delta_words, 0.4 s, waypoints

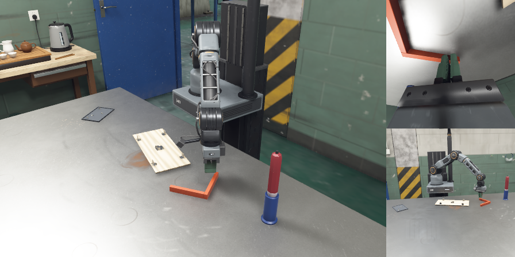R 49 668 971, 0 100 0, -4 0 100, 5. Base. Camera 1477, -1 47 88, 100 2 0

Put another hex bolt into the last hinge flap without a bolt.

R left 50 up 9 away 62 ccw 6 open 1 B500500500
